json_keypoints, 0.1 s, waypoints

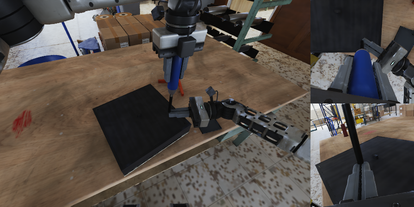R 419 -69 880, 0 99 -11, 100 0 0, 2. L 422 -58 1052, -1 1 -100, 34 -94 -1, 31. Base. Head -1 48. Camera 119 -1 1273, 67 -1 -75, -1 -100 0
{"right": {"points": [419.3, -188.0, 892.4, 408.6, -68.7, 879.7, 430.4, -68.7, 879.8]}, "left": {"points": [422.9, -58.8, 1171.5, 430.9, -82.3, 1051.3, 413.6, -34.0, 1051.7]}, "base": [0.0, 0.0, 0.000], "head": [-0.014, 0.842]}

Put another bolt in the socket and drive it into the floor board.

{"right": {"points": [419.0, -187.7, 893.5, 409.1, -68.4, 880.7, 429.1, -68.4, 880.7]}, "left": {"points": [423.4, -58.5, 1169.5, 426.4, -67.8, 1049.5, 419.5, -48.5, 1049.5]}, "head": [-0.027, 0.843]}
